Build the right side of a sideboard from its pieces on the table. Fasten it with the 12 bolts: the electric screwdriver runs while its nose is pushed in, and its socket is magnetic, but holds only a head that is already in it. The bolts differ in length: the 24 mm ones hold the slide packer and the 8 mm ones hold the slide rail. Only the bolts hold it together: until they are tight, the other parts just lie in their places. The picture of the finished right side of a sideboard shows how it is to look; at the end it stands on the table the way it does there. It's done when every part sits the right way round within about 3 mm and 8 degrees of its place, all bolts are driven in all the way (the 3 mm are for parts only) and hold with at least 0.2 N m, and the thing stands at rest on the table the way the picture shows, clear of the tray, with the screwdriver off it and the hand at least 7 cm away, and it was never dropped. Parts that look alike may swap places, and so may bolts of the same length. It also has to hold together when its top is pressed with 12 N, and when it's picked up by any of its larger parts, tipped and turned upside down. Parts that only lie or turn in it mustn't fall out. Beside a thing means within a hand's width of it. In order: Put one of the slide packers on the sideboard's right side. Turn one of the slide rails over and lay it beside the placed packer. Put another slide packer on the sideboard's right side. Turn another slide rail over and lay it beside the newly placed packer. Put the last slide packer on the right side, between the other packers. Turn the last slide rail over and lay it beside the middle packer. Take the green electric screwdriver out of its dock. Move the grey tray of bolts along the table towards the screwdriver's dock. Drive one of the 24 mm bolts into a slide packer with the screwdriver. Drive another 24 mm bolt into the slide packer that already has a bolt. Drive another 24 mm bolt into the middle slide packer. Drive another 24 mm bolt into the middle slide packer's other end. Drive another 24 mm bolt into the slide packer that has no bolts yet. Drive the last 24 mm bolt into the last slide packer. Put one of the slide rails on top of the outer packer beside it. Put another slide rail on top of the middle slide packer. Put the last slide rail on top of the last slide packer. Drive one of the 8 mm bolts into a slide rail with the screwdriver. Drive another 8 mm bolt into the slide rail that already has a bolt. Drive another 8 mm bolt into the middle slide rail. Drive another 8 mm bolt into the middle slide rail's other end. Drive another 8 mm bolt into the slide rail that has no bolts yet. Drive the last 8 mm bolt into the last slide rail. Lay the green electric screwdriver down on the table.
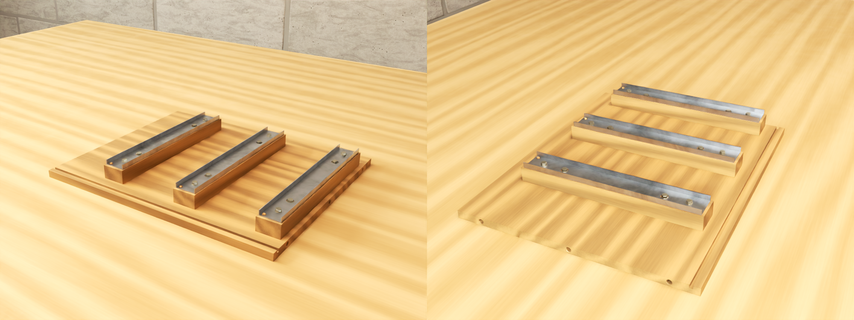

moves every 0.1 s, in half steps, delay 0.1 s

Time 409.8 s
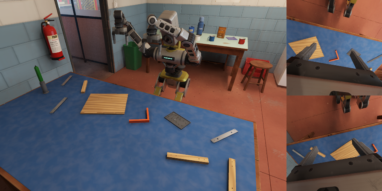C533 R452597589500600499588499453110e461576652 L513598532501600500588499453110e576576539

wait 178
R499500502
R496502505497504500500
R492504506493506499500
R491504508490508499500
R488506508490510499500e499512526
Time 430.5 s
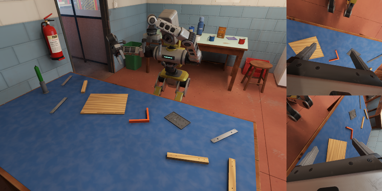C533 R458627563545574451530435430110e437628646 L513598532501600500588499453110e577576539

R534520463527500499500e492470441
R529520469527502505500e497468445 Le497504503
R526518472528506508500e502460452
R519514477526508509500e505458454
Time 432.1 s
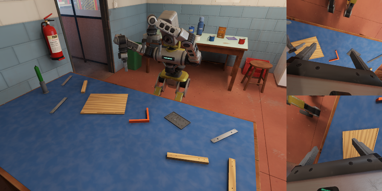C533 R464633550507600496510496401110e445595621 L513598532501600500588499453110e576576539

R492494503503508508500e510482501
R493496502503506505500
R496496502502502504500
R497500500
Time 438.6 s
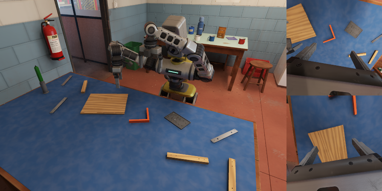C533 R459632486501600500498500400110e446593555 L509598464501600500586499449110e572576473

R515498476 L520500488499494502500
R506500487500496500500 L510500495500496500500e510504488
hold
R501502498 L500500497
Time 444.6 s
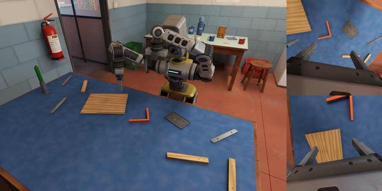C533 R463632480501600500504500400110e448591550 L517600457500600498593500464110e583575466

L554546430494440508500
L555546429494440508500
L554546428494440508500
L553548429492442509483e564508484
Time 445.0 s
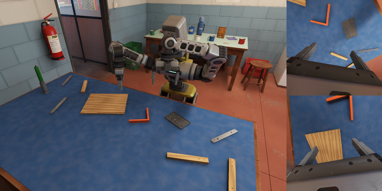C533 R463632480501600500504500400110e448592549 L529611442496600492600505508110e599576459

L554548430494442510500
L555546429497442513471
L555546429497442513500
L554548430495440515483e552516492
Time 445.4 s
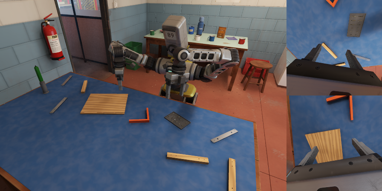C533 R463632480501600500504500400110e448591550 L541621427493599485586514550076e613579455

L553548432495440515500
L554546433495442515491
L556548432497444516500
L556548432499444517500e544538485
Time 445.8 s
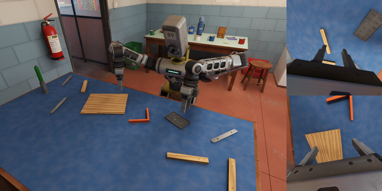C533 R463632480501600500504500400110e448592550 L554633410490597477548525584050e626584453

L553546432499442520500e544548482
L553546432497442521500e543550484
L554546430499444520500
L555548429500444521500e532546488
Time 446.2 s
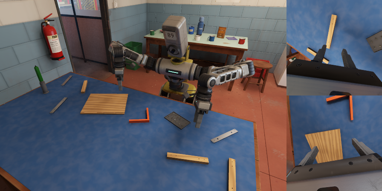C533 R463632480501600500504500400110e448592549 L565642396487595472510529595050e633592450

L554548430499444523500
L555548429499444523500
L554546430500446524500
L554546430502446525500
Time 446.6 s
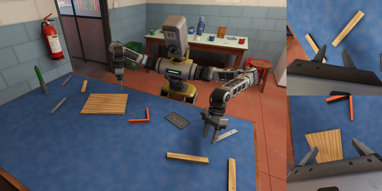C533 R463632480501600500504500400110e448592549 L577653381484593466464527589050e639601448

L553546429502446528500
L553544429502446528500
L554544430501448527500
L549542437500452524500
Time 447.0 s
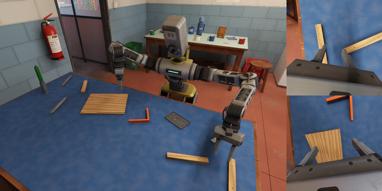C533 R463632480501600500504500400110e448592549 L589663365481590460427514567050e641609446

L537534450502462520500
L523520467500476513500
L509508487499488507500
hold
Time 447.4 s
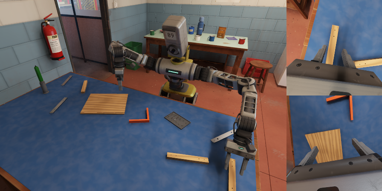C533 R463632480501600500504500400110e448592549 L597671354480587455410501543050e639614444

L500500500
hold
hold
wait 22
L500502500500500500496
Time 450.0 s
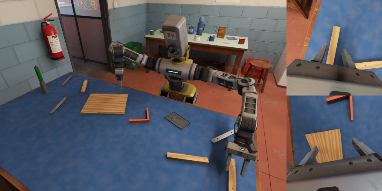C533 R463632480501600500504500400110e448592549 L597671354479587455409500541050e639615444

L502512501
L503526500
L504536498498500499500
L503540500
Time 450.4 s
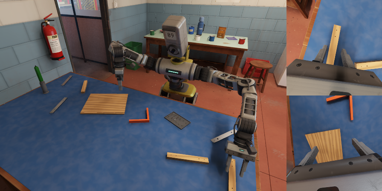C533 R463632480501600500504500400110e448592549 L598674354479587455409500541046e639616444

L502538501
L500530500500500500503
L500516500
L500506500500500500495
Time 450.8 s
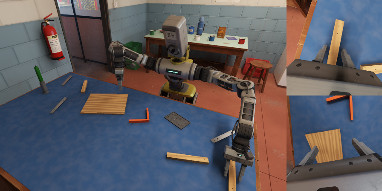C533 R463632480501600500504500400110e448592549 L598682354480587454409501541049e639619443

hold
L500500500500500500491
hold
L500498500500500500465
